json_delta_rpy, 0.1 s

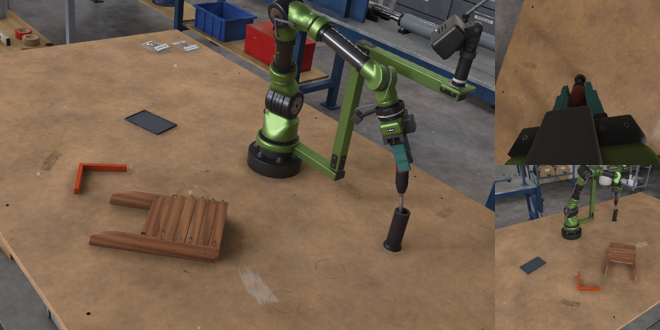R 8 443 1004, -24 41 -88, 86 50 0, 31. Camera 1159 1131 1696, -59 -63 -51, -77 62 11

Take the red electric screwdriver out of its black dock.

{"arm": {"position": {"x": 3.1, "y": -5.8, "z": 11.9}, "rotation": {"roll": 1.5, "pitch": 0.8, "yaw": 0.0}, "grip": 0.00}}
